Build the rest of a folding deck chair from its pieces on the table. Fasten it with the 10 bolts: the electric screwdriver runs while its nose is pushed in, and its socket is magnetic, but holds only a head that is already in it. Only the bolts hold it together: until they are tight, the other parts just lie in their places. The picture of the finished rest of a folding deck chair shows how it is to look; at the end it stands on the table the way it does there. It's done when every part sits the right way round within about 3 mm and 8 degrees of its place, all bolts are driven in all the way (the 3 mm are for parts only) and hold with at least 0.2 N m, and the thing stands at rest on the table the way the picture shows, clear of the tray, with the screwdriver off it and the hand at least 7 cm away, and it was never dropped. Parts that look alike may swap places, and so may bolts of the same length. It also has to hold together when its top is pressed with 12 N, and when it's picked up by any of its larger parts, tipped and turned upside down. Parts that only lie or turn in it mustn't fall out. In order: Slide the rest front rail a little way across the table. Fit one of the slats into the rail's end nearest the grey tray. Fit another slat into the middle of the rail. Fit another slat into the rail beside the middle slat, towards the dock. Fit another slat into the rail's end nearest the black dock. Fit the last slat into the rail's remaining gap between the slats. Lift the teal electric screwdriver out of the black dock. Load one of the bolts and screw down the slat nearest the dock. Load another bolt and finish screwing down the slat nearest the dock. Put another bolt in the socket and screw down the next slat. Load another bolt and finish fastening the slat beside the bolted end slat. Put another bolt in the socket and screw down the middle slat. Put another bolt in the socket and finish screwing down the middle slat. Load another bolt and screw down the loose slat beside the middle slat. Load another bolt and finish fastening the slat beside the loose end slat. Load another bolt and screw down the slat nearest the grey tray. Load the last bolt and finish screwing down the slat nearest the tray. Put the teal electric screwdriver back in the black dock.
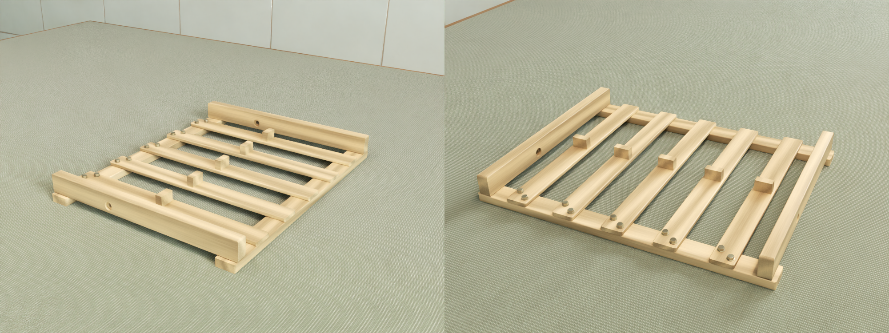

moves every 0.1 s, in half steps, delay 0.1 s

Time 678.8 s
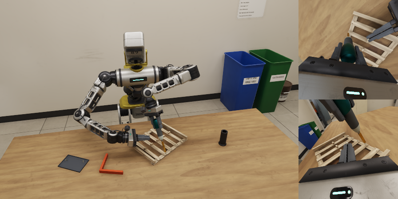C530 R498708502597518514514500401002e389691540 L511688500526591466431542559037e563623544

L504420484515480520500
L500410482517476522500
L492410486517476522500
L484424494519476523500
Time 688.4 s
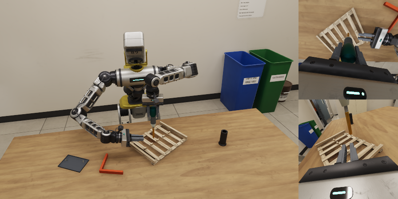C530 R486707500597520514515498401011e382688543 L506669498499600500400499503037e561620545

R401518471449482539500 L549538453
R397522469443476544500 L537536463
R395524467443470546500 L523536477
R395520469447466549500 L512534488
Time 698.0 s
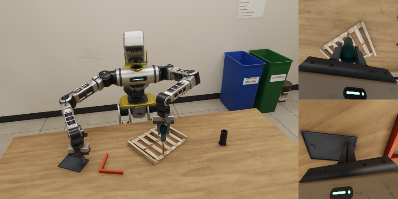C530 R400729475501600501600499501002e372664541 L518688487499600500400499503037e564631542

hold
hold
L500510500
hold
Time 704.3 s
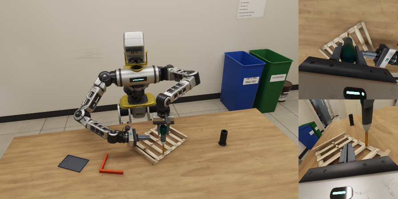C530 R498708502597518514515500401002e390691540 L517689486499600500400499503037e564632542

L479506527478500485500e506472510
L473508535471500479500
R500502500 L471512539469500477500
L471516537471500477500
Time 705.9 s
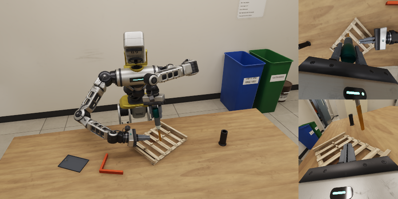C530 R498708502597518514515500401002e390691540 L509666496510598486407515533037e561616546

L465482519522528513500
L455494531512518506500
L459502535504508502500
L475510531
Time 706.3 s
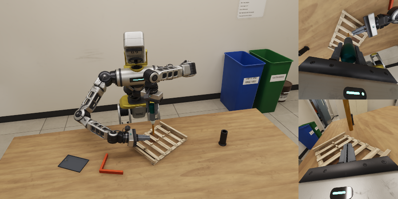C530 R498708502597518514515500401002e390691540 L502661500501600500415501552037e557618544

L491514520
L500508510
hold
L500498500
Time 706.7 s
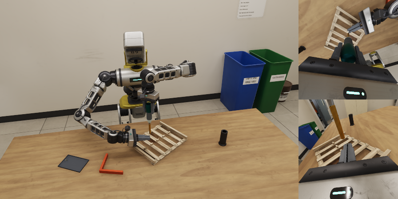C530 R498708502597518514515500401002e390691540 L499664504500600500415500553037e558618544

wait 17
L498500498
L496508490
L496514486500498500500
L496512490
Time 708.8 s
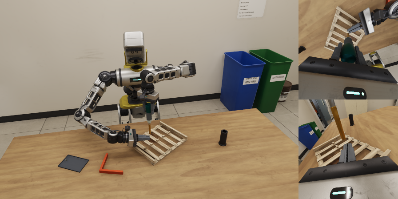C530 R498708502597518514515500401002e390691540 L498664504500600500415500553037e557618544

R500498500 L498506498
L500504502e500496502
L502502502500498500500
L500500500500494500500
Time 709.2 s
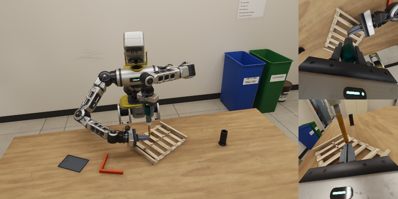C530 R498708502597518514515500401002e390691540 L498667502500600500415500552037e557619543

L500502500500488500500
L500502500500482500500
L500502500500478500500
L500500500500476500500
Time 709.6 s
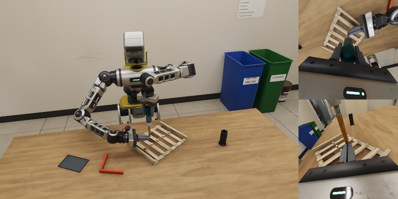C530 R498708502597518514515500401002e390691540 L498668502500600500411500545037e557619543

L500500500500476500500
L500500500500478500500
L500500500500480500500
hold
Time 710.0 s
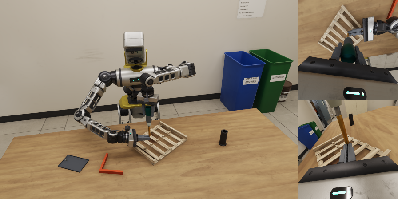C530 R498708502597518514515500401002e390691540 L498668502500600500405500530037e557618544

hold
hold
hold
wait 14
R500500500500500500515
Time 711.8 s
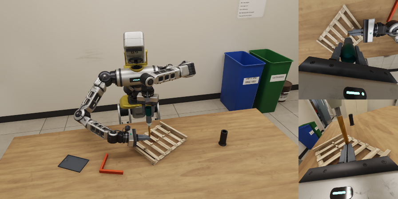C530 R498708502597518514515500401001e390691540 L498668502500600500403500524037e557618544

R500500500500500500510
L502496500
R486498500 L510490498
R468496495 L520488491
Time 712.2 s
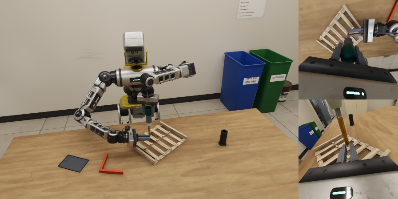C530 R498708502597518514515500401011e390691540 L498668502500600500403500524037e557618544

R444494490 L527500469
R424494490500500502500 L529518445
R408500486504502512500 L530530429
R400508483507502522500 L532534423
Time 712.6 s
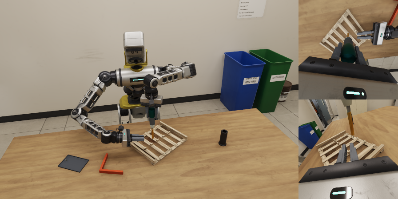C530 R487707501597519514514500401011e383689544 L503669495500600500403500524037e557620543

R398512481511504532500 L530536429
R396514481513506542500 L526536441
R396516483513508546500 L517534460
R394516483513510546500 L509536478
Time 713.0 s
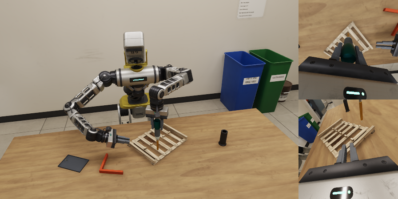C530 R465709497591540513510511401011e372678547 L510677480500600501403500524037e552627539

R392516483513512546500e472446509 L502534490
R392516481511514548500 L500528498
R392516481509516548500 L500516500500498500500
R390516481509516546500
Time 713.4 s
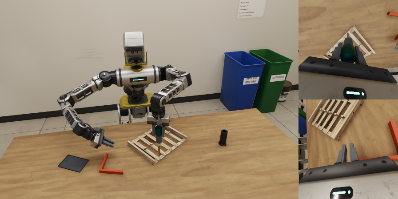C530 R444712494575565511497520402011e365667549 L511684477500600500403500524037e551631537

R388516481507518546500
R388516481505518546500
R388512481503520546500 L500496502
R388510481501520546500
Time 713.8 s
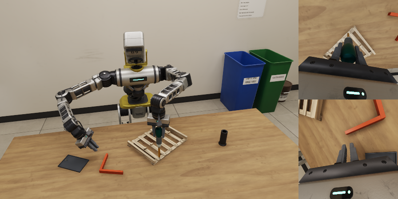C530 R417716489546589507474521406011e363661551 L511685477500600500403500523037e551632537

R388510481499520546500
R389508479499520544500
R393508479499518536500
R402508481497514528500
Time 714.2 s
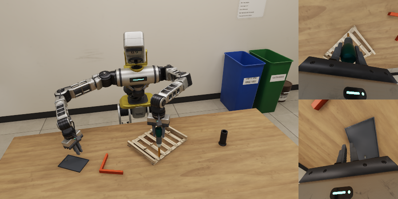C530 R392718485515599502454508411011e362658552 L511685477500600500403500523037e551631537

R424516486498508518500
R450522491498502508500
R476530495
R492530498
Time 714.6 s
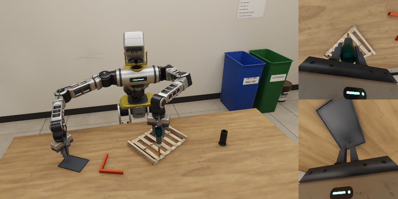C530 R375721481501600500448501415011e362659552 L511685477500600500403500523037e551631537

R500520500
hold
hold
hold
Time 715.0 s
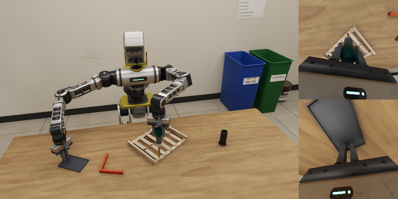C530 R374726481501600500448500415011e362660551 L511685477500600500403500523037e551631537

hold
hold
hold
hold
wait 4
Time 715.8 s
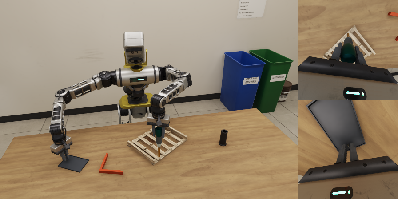C530 R375726481501600500448500415011e362660552 L511685477500600500403500523037e551631537

hold
hold
hold
hold
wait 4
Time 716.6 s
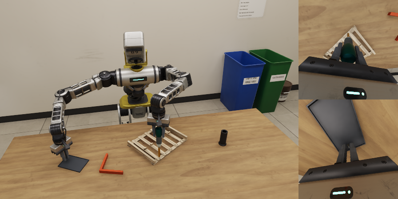C530 R375726481501600500448500415011e362660552 L511685477500600500403500523037e551631537

hold
hold
hold
hold
hold
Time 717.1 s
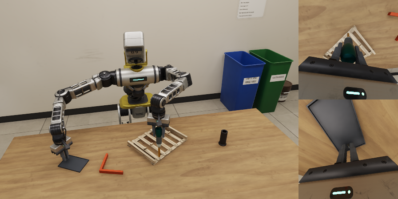C530 R375726481501600500448500415011e362660552 L511685477500600500403500523037e551631537

hold
hold
hold
hold
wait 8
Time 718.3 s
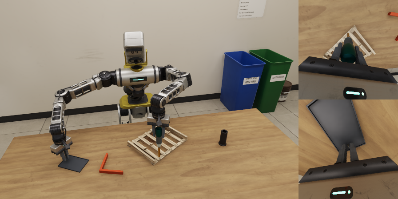C530 R375726481501600500448500415011e362660552 L511685477500600500403500523037e551631537

R500506500
R500516500
R500518500 L498500500
R500510500500502500496 L498502500
